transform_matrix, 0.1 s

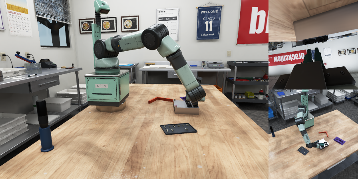R 528 0 84, 12 92 -37, -99 12 0, 12. Camera 391 -1065 372, -21 95 -22, 98 21 -2
matrix: -0.043 -0.992 0.116 0.528 -0.368 0.124 0.922 0.000 -0.929 -0.003 -0.370 0.084; gripper: 0.012

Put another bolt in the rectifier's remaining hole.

matrix: -0.042 -0.995 0.088 0.517 -0.442 0.098 0.892 -0.023 -0.896 -0.002 -0.444 0.094
